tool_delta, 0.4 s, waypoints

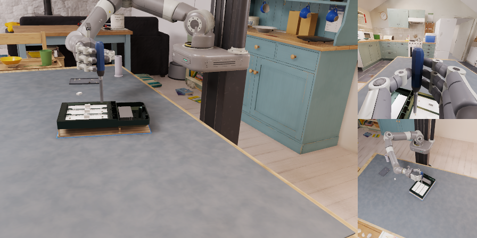R -266 250 1145, 49 3 -87, -87 0 -49, 21, tips 0 -24 175, 30 20 178, 0 20 178, -30 21 178. Base. Camera 490, 2 37 93, 100 -5 0

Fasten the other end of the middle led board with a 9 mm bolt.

R493463359492500501485t500518493i500489496m500489497r500488497 B500500500
